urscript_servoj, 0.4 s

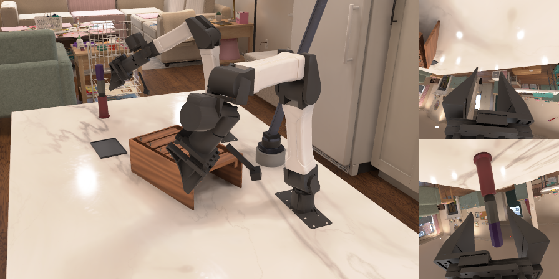R joints -49 7 112 3 69 -13, 407 -625 897, 78 -37 -50, 42 91 0, 70. L joints -24 10 78 74 58 -60, 415 396 956, 45 -38 -80, 65 76 0, 45. Camera 699 1231 1443, -33 -86 -40, -93 36 0
servoj([-0.8617, 0.1246, 1.9536, 0.0579, 1.2051, -0.2208]) # right
rq_move(17) # right
servoj([-0.4255, 0.1827, 1.3664, 1.2845, 1.0040, -1.0396]) # left
rq_move(101) # left

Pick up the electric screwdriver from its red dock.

servoj([-0.8412, 0.1666, 1.9158, 0.0451, 1.2263, -0.2070]) # right
